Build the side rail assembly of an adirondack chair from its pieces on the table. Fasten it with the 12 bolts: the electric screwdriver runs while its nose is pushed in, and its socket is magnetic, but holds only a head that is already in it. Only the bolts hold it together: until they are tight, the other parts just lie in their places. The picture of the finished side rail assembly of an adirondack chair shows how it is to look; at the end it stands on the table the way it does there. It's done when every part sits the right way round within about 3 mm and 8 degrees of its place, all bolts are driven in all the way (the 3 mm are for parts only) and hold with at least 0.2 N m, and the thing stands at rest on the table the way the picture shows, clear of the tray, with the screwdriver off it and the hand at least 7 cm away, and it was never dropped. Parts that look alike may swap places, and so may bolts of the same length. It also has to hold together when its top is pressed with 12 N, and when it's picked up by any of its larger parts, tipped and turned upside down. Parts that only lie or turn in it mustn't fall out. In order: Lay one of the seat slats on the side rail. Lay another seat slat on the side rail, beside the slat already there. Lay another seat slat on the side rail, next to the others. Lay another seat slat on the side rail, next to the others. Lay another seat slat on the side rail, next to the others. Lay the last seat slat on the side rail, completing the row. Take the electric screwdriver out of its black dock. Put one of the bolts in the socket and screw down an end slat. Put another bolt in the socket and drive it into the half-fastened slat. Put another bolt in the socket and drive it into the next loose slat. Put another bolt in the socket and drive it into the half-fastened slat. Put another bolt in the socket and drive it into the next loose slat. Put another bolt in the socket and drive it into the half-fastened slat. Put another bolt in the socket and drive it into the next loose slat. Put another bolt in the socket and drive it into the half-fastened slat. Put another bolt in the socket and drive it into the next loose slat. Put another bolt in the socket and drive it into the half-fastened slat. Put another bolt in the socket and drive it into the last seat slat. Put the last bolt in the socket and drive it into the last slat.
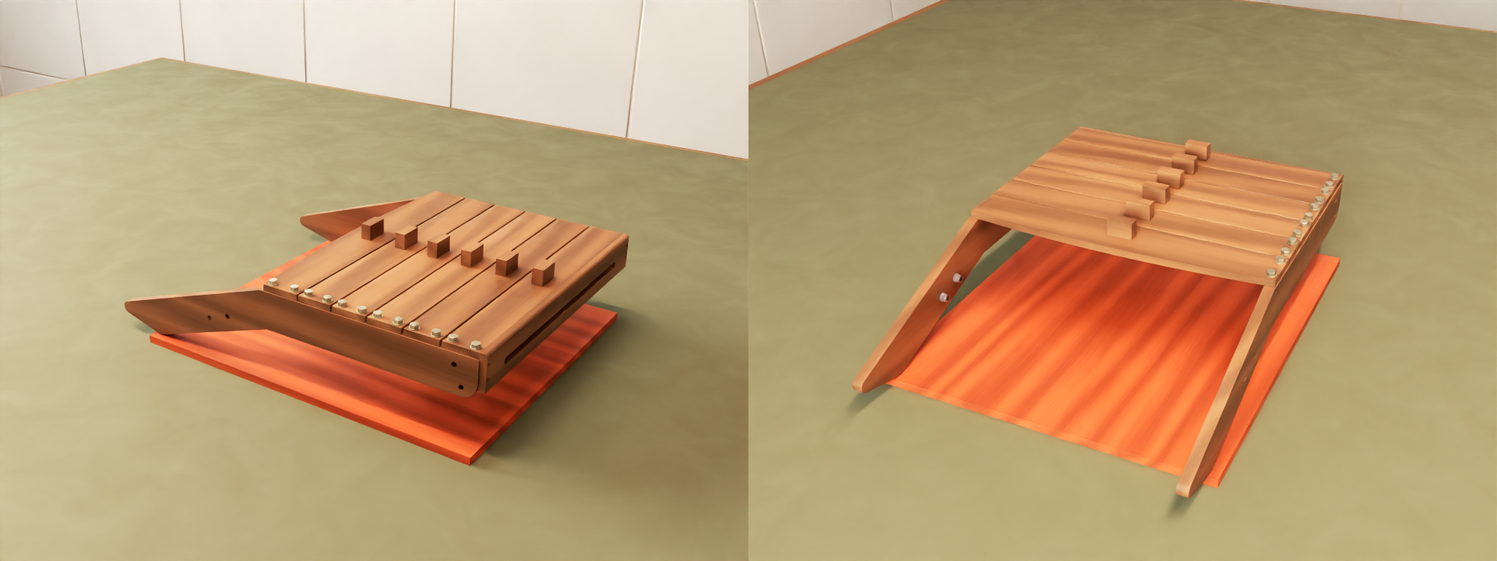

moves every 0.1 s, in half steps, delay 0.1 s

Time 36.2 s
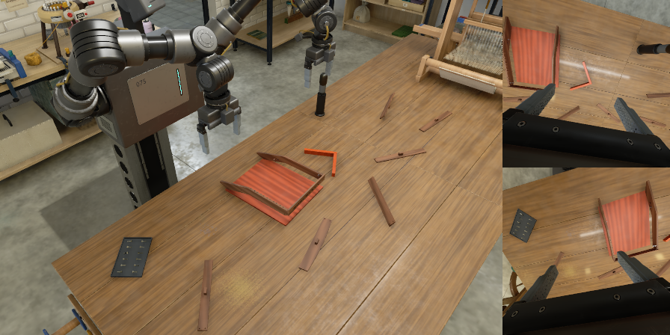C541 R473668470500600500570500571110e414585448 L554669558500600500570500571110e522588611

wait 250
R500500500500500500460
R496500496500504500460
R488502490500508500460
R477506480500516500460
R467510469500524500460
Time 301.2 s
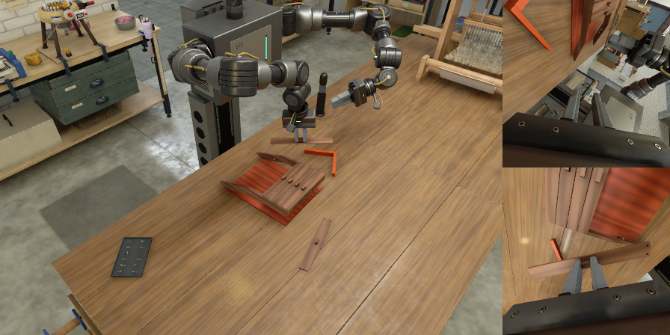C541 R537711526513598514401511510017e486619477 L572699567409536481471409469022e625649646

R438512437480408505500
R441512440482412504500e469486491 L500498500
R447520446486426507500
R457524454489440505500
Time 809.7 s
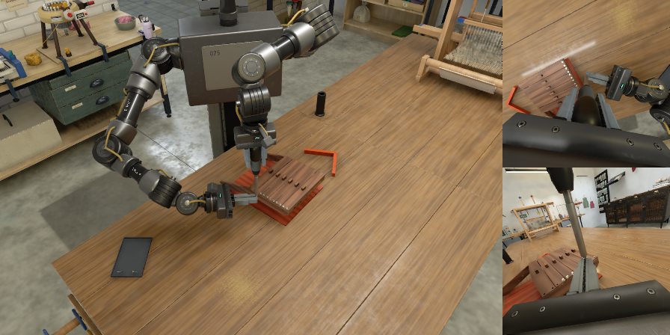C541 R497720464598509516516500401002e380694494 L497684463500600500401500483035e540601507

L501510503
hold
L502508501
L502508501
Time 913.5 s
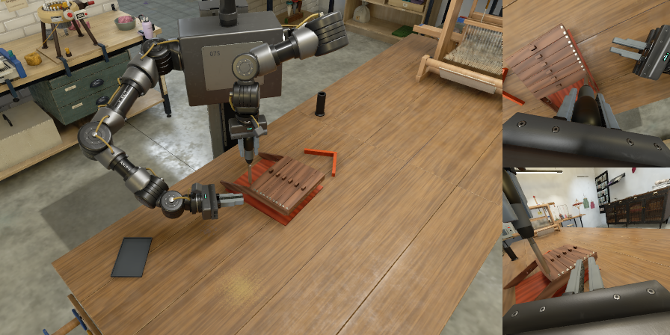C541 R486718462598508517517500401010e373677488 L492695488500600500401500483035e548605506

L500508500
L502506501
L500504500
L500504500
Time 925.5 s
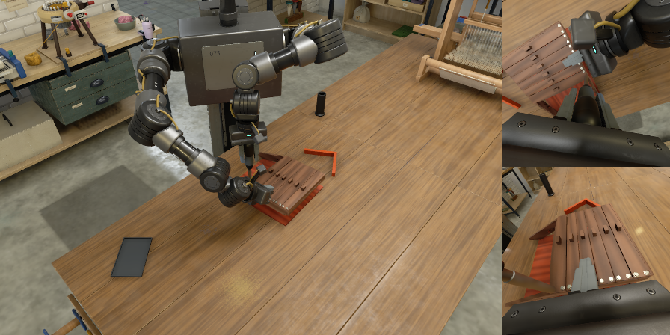C541 R510730485553557562576499435000e423653474 L492701488500600500401500483035e547609504

hold
hold
hold
hold
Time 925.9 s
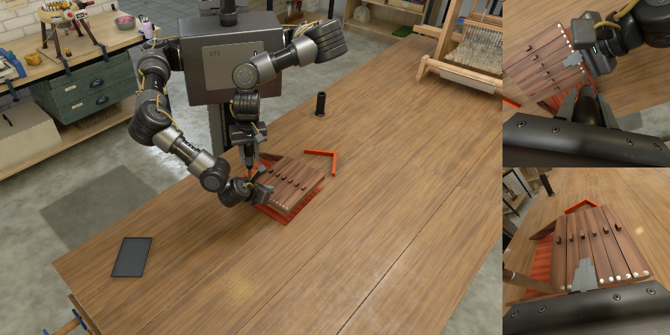C541 R510730485553557562576499435000e423653474 L492701488500600500401500483035e547609504

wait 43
L500498500
L500496500
L500492500
L500490500
L500486500
L500484500
R500500500 L500482500
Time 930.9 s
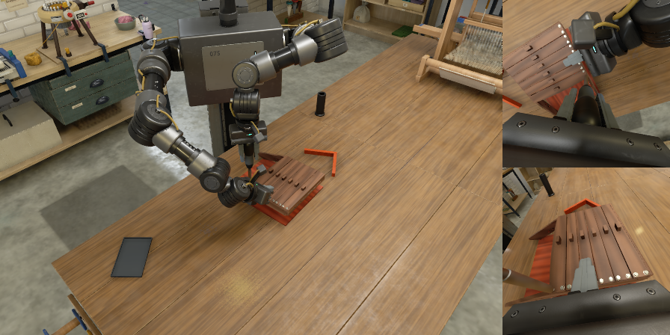C541 R510730484553557562576499435000e423653474 L492700488500600500401500483035e547608504

R498496499 L502478501
R496486500501500503540 L507470504
R493474501502502505500 L515458506e517466518
R483464502502508513500 L529448509
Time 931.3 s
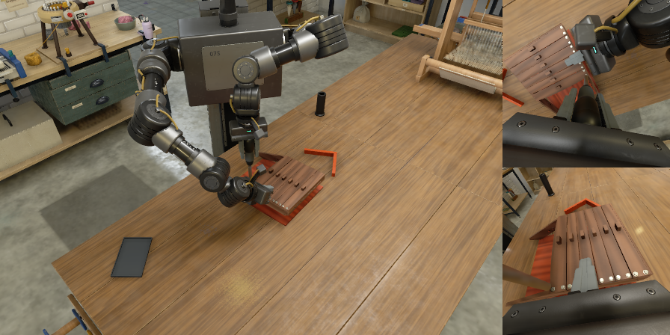C541 R509729484553557563576500435000e423652474 L492695488500600500401500483035e548605505

R464462504504516522500 L547442514
R443464506505526532500 L567444520
R424470507509536543500 L585452523
R407478509510546553500e429432505 L598466525
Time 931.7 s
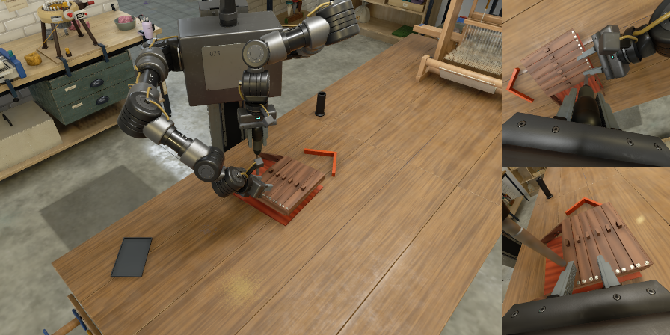C541 R503723485551563559569511428040e416643474 L500685491500600500401500483035e557598511

R392486508512554563500 L608480528
R384494509511560565500 L611490530e603494548
R383498508507564563500 L616498530
R383496508505568559500e429450523 L612498528e592488569
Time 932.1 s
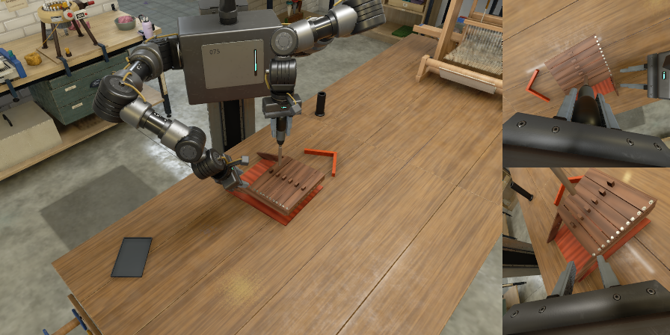C541 R484720486543577547531537412040e402631475 L520681496500600500401500483035e576595518

R380492509504572556500 L609496529e584484572
R379494510501572553500 L598496529
R380494509499574549500e429476528 L583498524
R377496505495578547500 L566500517
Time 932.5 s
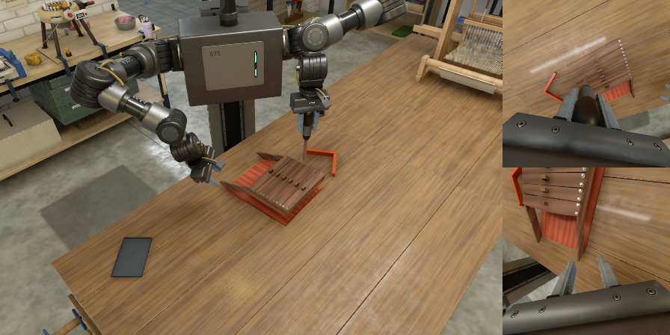C541 R462719488531589532475541412040e388623480 L541681501500600500401500483035e593594531

R380496504493578544500 L544502510
R381496507488578539500e439482533 L526498507
R384494509486578535500e437494532
R394492507486572531500
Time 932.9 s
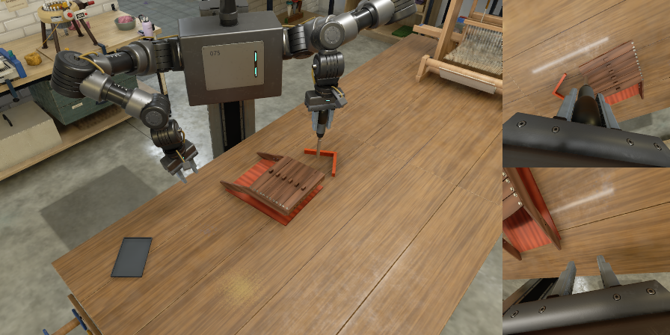C541 R438718489516597516425522438040e374619486 L551681503500600500401500483035e601596537

R407492505487562525500
R428496503488548518500e465504520
R451498503492534511500
R470498502495522509500
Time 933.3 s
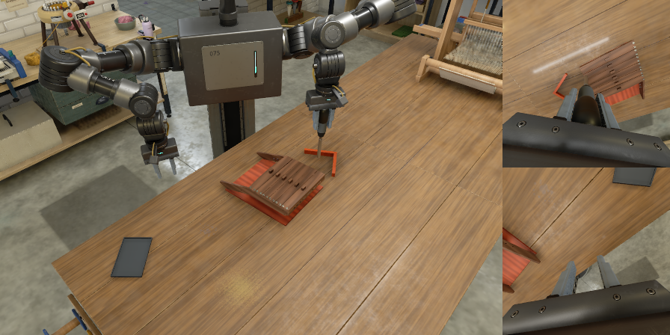C541 R420716490504600502404504474040e364618492 L551681504500600500401500483035e601596537

L500498500
hold
hold
hold
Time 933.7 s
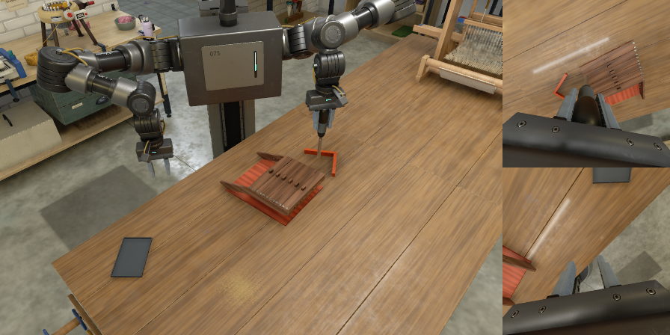C541 R417716490500600500401500483040e363619493 L551681504500600500401500483035e601596537

R499500502
hold
hold
hold
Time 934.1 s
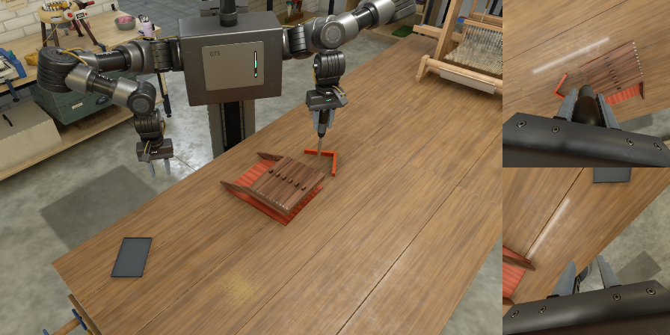C541 R417716490500600500401500483040e363619493 L551681504500600500401500483035e601596537

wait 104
L500498496
L503498486
L504498471
L507500452e486500484
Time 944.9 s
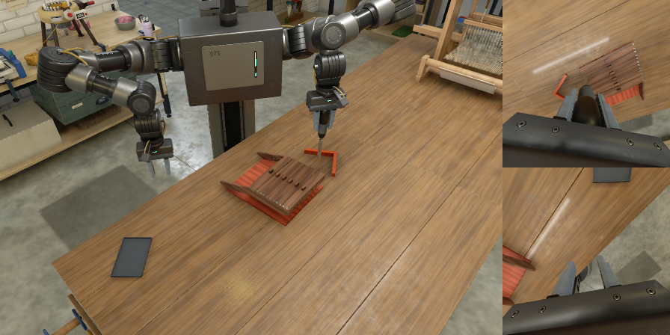C541 R417716491500600500401500483040e363619493 L552681502500600500401500483035e601596537

L510500439
L512498434
L511498440
L509498453
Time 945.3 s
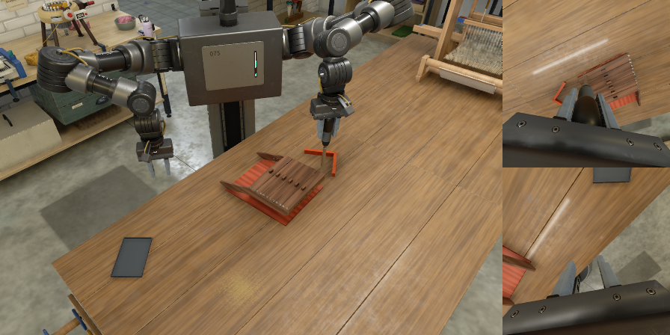C541 R417716490500600500401500483040e363619493 L554681491500600501401500483035e598597533

L506498472
L502498488
hold
hold
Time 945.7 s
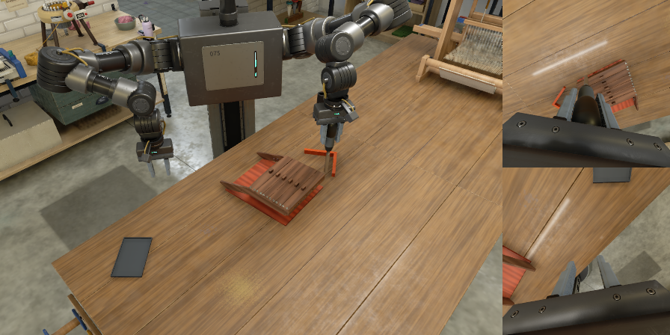C541 R417716491500600500401500483040e363619493 L555681485500600500401500483035e595597530

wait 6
B500500502
R504500497 L505498503 B498500508
R513500493500496500500 L515498510500496500500 B494500518
R526498489500492500500 L529498522500492500500 B491500529
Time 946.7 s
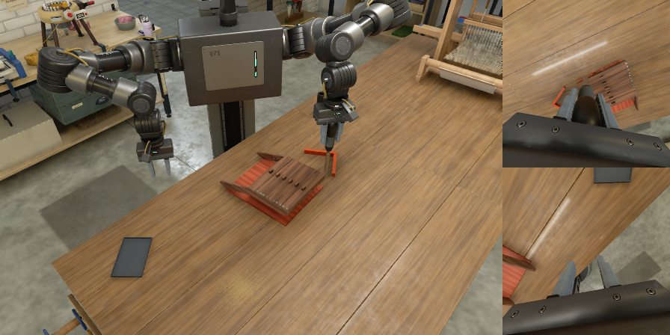C541 R417716490500600500402500482040e363619492 L555681486500600500402500482035e596597531

R539496488498490499500 L537496532499490502500 B488500540
R545496487498490499500 L541496536499490502500 B485499550
R545500486500490500500 L538498538500490500500e531500541 B482499559
R541500490500490500500 L534498538500490500500 B480499565
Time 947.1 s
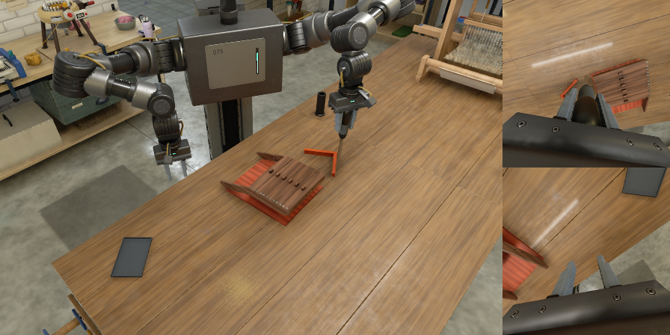C541 R434716487501600500406501466040e380618483 L571681505500600500406500467035e606598555

R535498494500492500500 L526496535500492500500 B478499571
R531498497500492500500 L520496532500492500500 B475498579
R528498499500492500500 L517496532499492499500 B475498582
R524500502 L512498527 B474498583
